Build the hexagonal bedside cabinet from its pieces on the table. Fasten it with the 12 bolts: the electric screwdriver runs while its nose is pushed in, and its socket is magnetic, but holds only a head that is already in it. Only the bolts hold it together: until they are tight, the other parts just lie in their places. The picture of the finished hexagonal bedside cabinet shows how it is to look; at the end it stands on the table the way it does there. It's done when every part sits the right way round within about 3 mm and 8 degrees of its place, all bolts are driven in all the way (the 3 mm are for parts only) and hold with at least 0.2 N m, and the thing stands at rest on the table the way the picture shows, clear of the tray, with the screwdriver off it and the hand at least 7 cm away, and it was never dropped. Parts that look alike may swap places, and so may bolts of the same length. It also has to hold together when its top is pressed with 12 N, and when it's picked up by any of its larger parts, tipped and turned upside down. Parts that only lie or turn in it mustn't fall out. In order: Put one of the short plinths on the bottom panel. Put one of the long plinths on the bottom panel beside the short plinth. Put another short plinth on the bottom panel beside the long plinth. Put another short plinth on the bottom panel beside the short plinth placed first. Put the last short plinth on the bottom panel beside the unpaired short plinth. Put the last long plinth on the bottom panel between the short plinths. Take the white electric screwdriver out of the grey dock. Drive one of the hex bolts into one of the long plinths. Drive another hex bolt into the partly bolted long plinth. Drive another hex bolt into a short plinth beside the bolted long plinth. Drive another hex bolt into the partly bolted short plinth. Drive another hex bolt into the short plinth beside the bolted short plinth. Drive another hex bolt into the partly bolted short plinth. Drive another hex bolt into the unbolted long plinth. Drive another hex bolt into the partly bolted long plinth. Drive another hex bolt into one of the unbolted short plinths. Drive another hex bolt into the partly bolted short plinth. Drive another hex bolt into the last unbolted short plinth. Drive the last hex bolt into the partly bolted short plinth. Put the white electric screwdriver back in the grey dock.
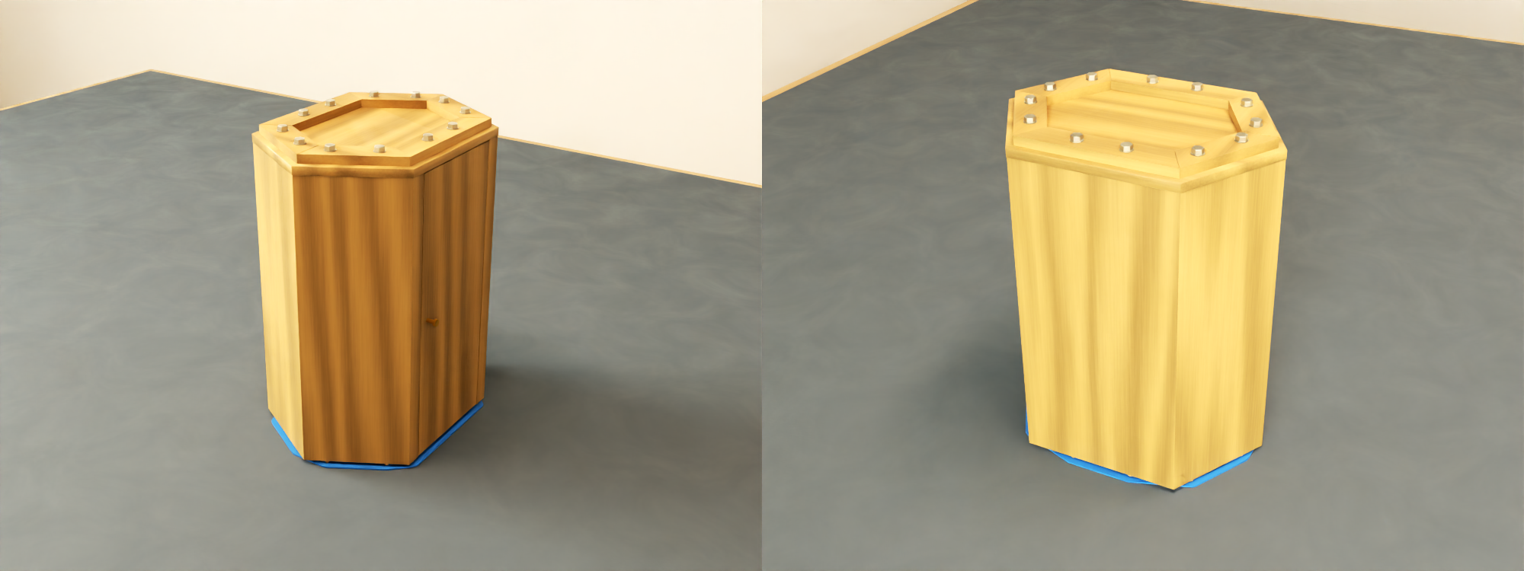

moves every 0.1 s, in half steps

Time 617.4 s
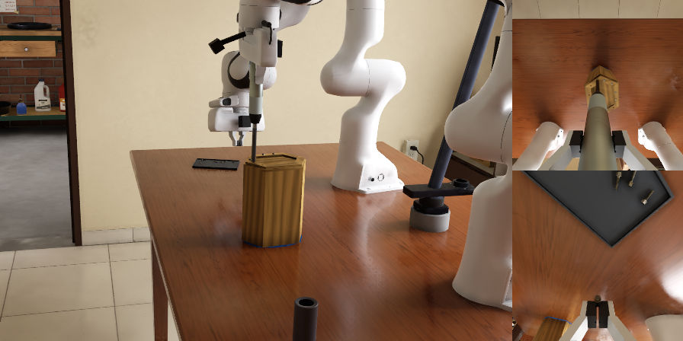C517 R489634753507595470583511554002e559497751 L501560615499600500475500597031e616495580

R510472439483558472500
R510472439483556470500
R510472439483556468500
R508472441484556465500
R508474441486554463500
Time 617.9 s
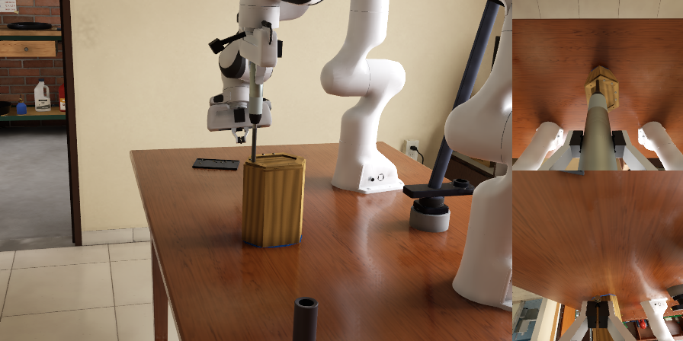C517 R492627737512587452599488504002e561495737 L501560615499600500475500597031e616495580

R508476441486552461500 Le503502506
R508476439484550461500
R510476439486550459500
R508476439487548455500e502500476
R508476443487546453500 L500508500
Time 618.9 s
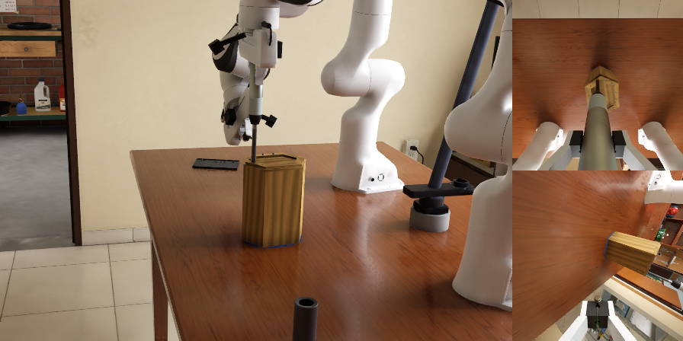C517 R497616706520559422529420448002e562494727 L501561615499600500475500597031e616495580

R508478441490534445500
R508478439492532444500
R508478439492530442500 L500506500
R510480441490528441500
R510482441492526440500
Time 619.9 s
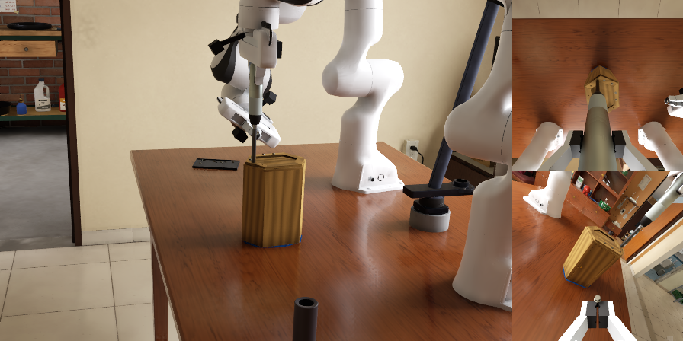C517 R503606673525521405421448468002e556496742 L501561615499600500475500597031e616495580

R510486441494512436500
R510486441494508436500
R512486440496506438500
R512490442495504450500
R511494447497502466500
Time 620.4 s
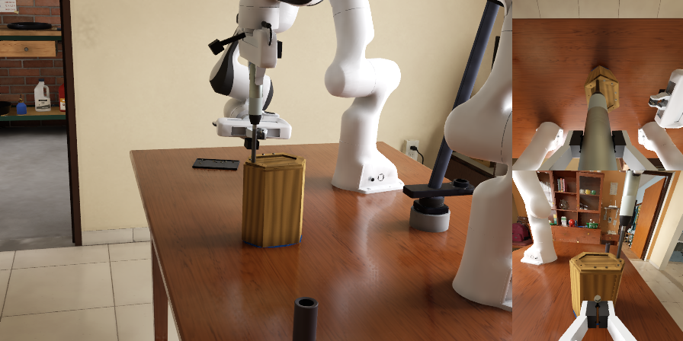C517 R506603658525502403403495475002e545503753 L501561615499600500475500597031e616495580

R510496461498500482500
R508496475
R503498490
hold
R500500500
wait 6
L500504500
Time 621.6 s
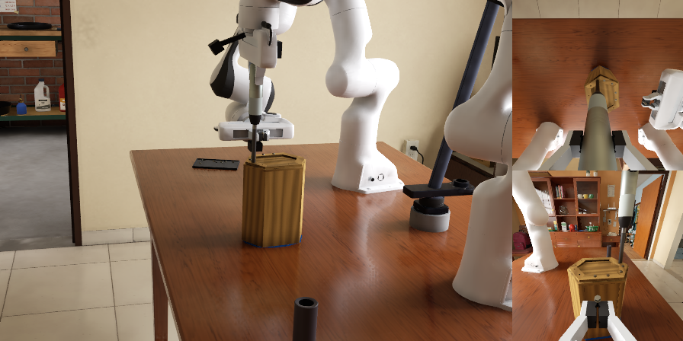C517 R507602653526501403403500474002e542504753 L501561615499600500475500597031e616495580

L500496500
L500484500
L500470500
L500458504
L501456510
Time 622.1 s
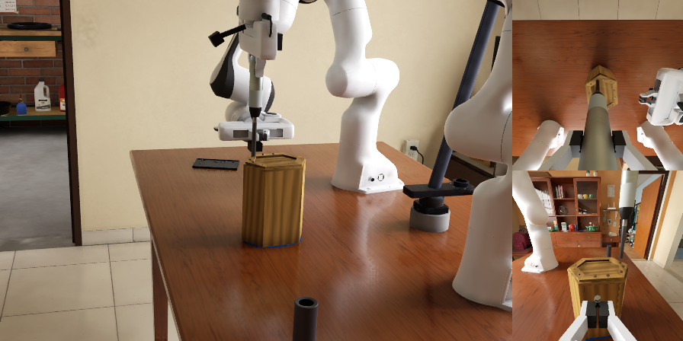C517 R507602653526501403403500474002e542504753 L501555615499600500475499597031e616495580

L506464521
L514472537
L520484554
L527494572e503504514
L528500584
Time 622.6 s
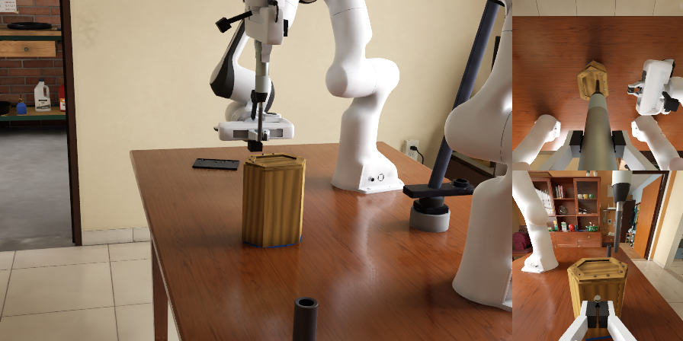C517 R507602653526501403403500474002e542504753 L505550626499600500475500597031e617496582

L525504590e489504509
L514504583
L503502574
L493500555
L491500535
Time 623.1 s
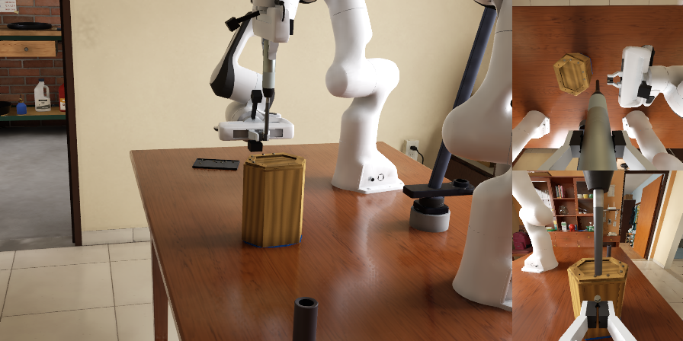C517 R507602653525501403403500475002e542504753 L508551647499600500475500597031e614498589

L494498519
L497498508
hold
hold
hold
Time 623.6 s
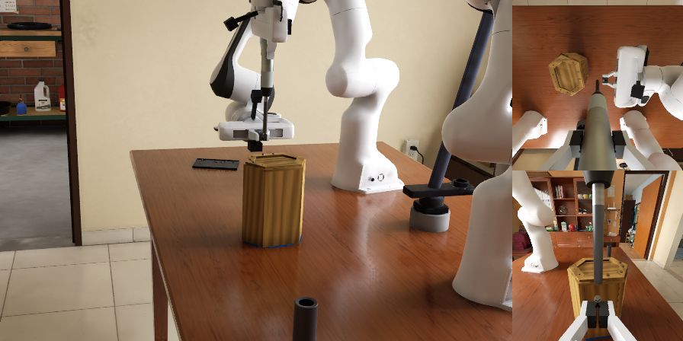C517 R507602653526501403403500474002e542504753 L508551649499600500475500597031e614500592

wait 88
R500502496502500500500
R501502492506500501500
R503502488512500503500e518486478
R504502483517502504500
R502502484517502504500
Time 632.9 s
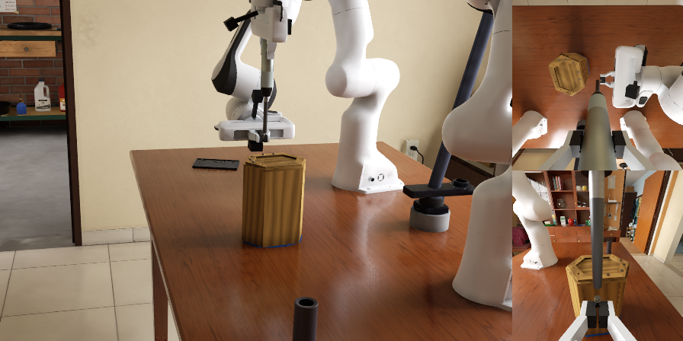C517 R507602651525507404403500475002e545502749 L508551649499600500475500597031e614500592

R505500485513500505500
R503498492508500503500
R502494498
R500492502
R500490502
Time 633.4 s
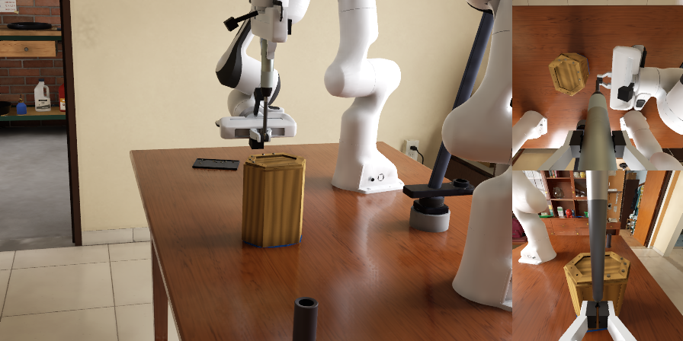C517 R508602649524516404403500475002e552498742 L508551649499600500475500597031e614500592

R500492502
R500492502
R500492500496500500500
R502492498494498499500
R502494498492500497500
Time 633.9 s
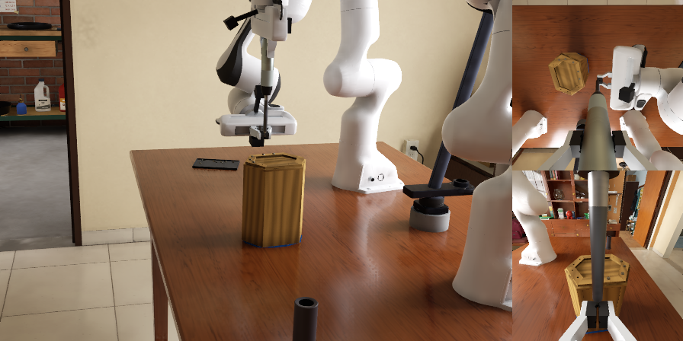C517 R508600649525514404403500475002e553497741 L508550649499600500475499597031e613500592

R502494498492500497500
R500494500492500499500
hold
R500500500
R500504498500500500507
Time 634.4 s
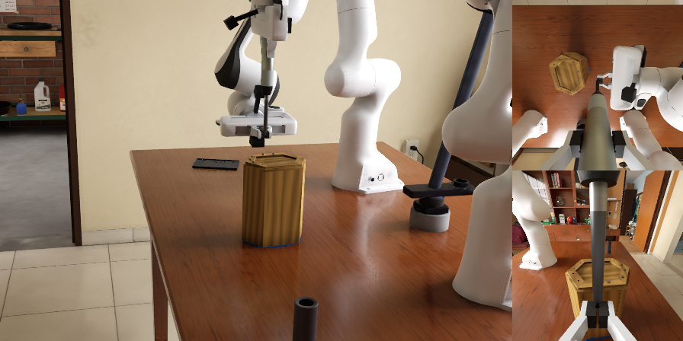C517 R508600649525509404403499475002e550499745 L508550649500600500475500597031e613500592

R500506500
hold
hold
hold
hold
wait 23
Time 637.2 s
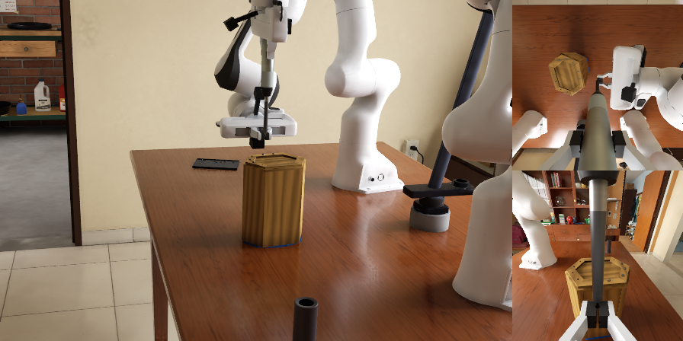C517 R508600649525509404403500475002e548499745 L508551649500600500475500597031e613500592

R500500500500500500514
R500500500500500500507
hold
R500500500500500500497
hold
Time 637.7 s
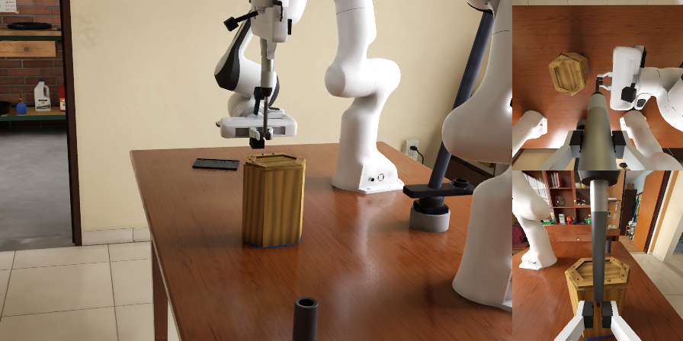C517 R508600649525509404403500475009e548499745 L508551649499600500475500597031e614500592

hold
R500500500500500500497
hold
hold
R498500504
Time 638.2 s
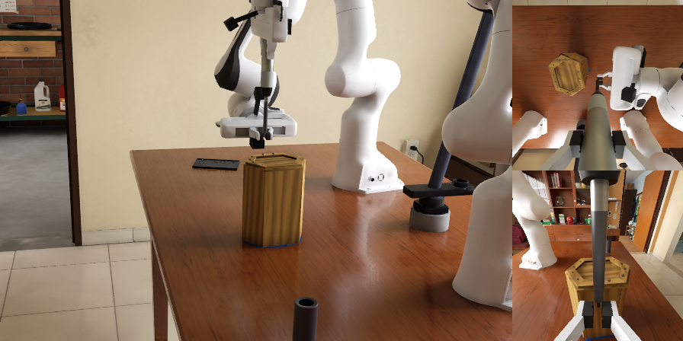C517 R508600649525509404403500475009e548499745 L508551649499600500475500597031e614500592

R495498513
R489500529501498506500 L499498494
R486504546501498514500 L499498486
R484508558503496532500 L499500468
R482510564505494550500 L501502450
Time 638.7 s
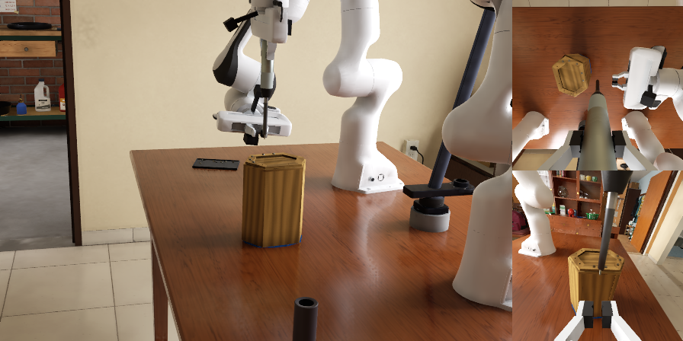C517 R505601660525515404405484473009e553497743 L507551645499600500475500597031e614499589

R484512562506490558500 L499506430
R488516558506488556500e543490387 L496508422
R487516556505486554500 L495510414
R486510560504484558500 L499508410
R484512564506480560500e516504458 L497508406
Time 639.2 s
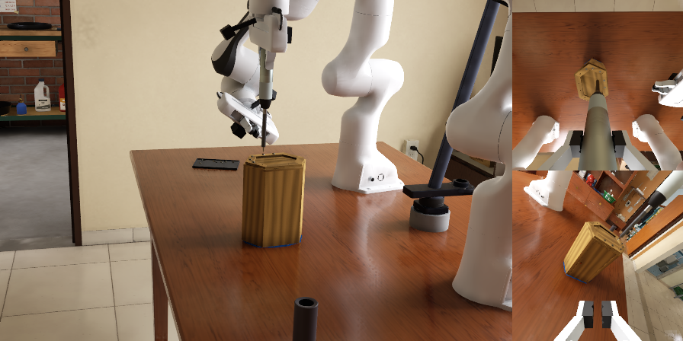C517 R501605674523531408426444463009e564495720 L507554625499600501476499597031e619495581

R482516564506478560500 L498506418
R478518564508476558500 L498502438
R478520564508476558500e494500505 L500500462
R480520562508472558500 L498500478
R480520560508470556500 L499500492
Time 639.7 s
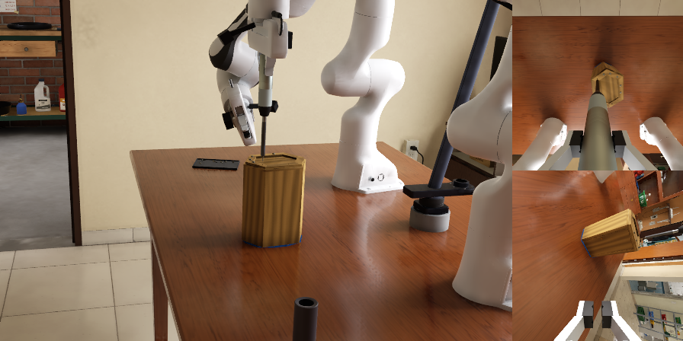C517 R496610693522550416482418446009e564495719 L506555610499600500475499597031e624495583

R480518560510468555500e496500502
R482516564509466553500
R482516566509464553500
R479518566509464551500
R478520564511462549500e491498527
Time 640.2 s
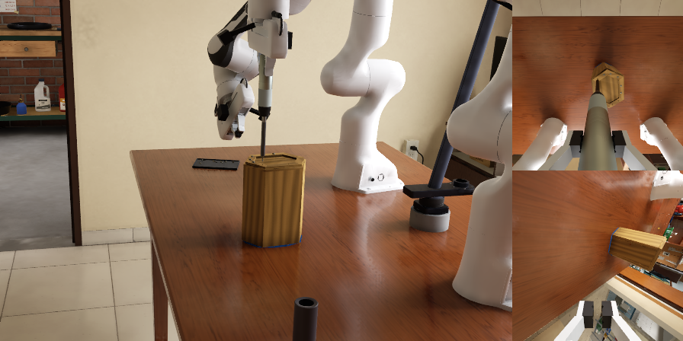C517 R491614708519565426535425443009e562495724 L506555610499600500475500597031e623495583

R481522566511460547500
R482522566511458545500
R483522568513456545500
R483522568512454543500
R482524564512452541500
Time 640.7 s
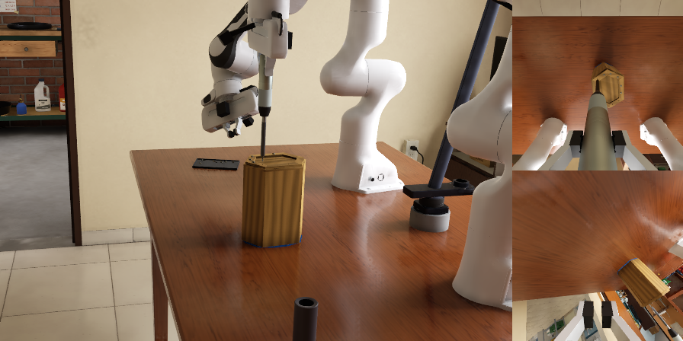C517 R486620728515579441584458465009e560495735 L506555610499600500475500597031e624495583

R482526562512450539500
R482524562514450539500e497506555
R482524562516450537500
R482522562516448535500
R480522562515446531500
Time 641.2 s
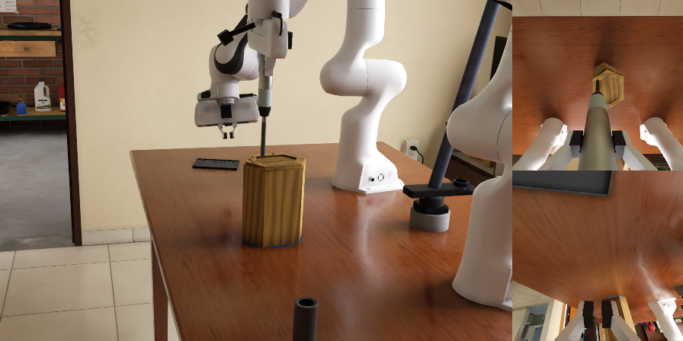C517 R482626743511589456599489504009e559497751 L506555610499600500475500597031e624495583

R478524562515446529500
R478526561517444528500
R478526562517444526500
R480526560517442524500
R482530560518442520500
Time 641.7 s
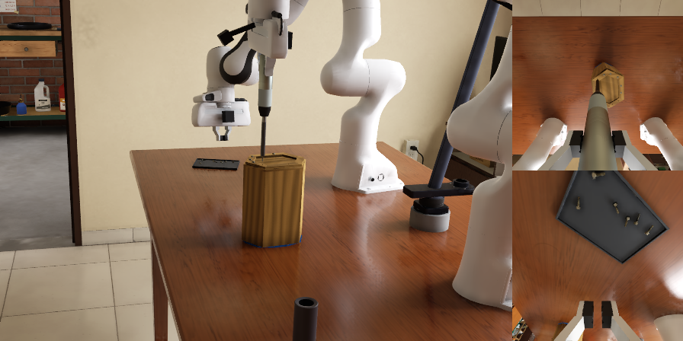C517 R476633762507597476581509558009e557501764 L506555610499600500475500597031e624496583

R482532558520442518500
R485534556520442516500
R485538550520440516500
R484544546519440512500
R486550540517448510500
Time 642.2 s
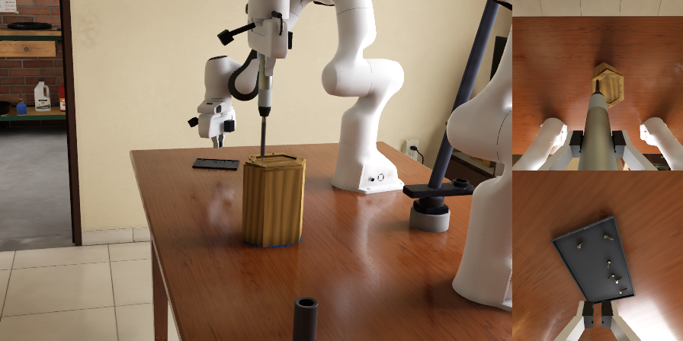C517 R472643776502600495537504593009e551508772 L506555610499600500475500597031e624496583

R491554527513464507500
R495550515508480503500
R498538504504492502500
R500524500
hold
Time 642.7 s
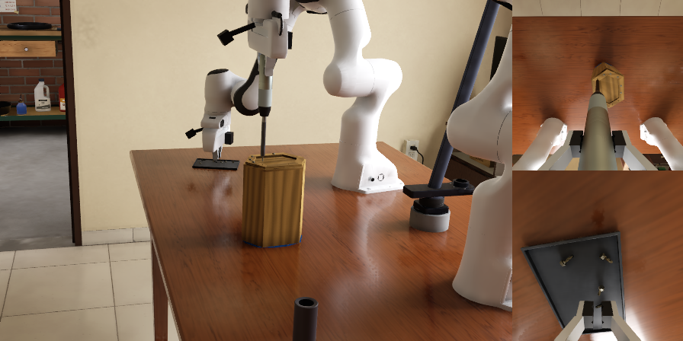C517 R471653779500600500523500597009e545515778 L506555610499600500475500597031e623495583

R500502500
hold
hold
hold
hold
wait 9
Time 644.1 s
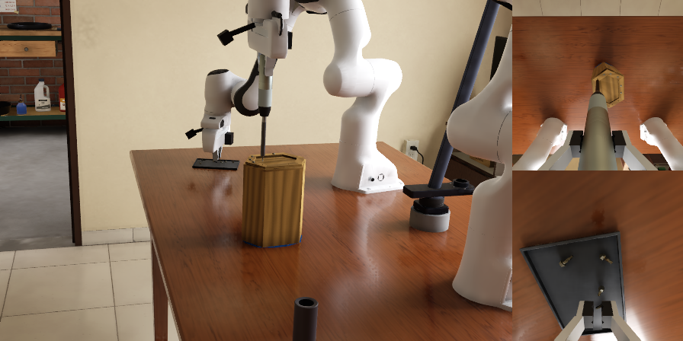C517 R471653779500600500524500597009e544515778 L506555610499600500475500597031e623495583

hold
hold
hold
hold
hold
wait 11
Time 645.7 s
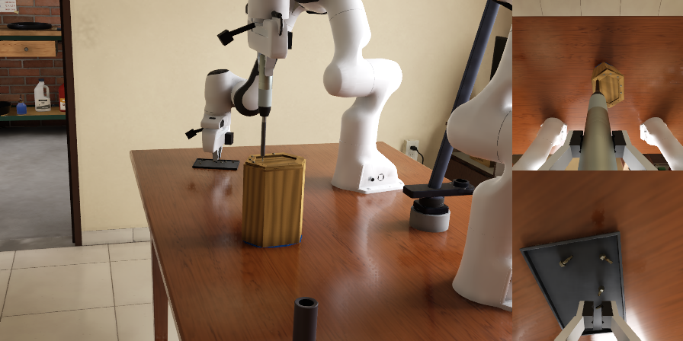C517 R471653779500600500524500597009e544515778 L506555610499600500475500597031e623495583

hold
hold
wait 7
R500502498500504500500
R498502496500510500500
R497504492500520500500
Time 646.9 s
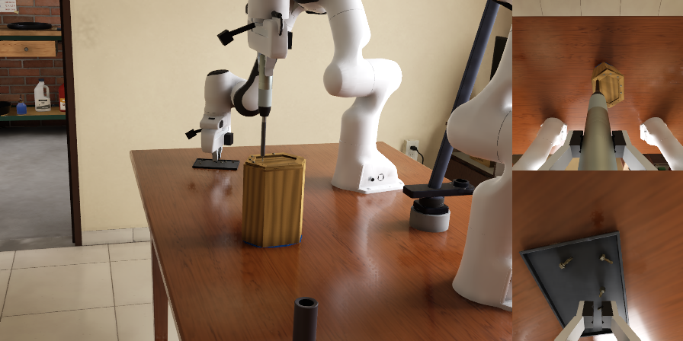C517 R471653778500600500529500596009e544515777 L506555610499600500475500597031e623495583

R497504492500526500500
R497504494500524500500
R498502496500518500500
R498504496
R500506498
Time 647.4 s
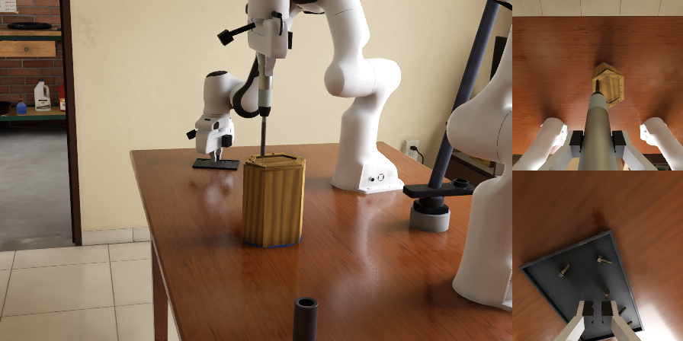C517 R470654777500600500544500590009e542515776 L506555610499600500475500597031e623495583

R500508500500500500500
hold
R498504500
R496502500
R494502503
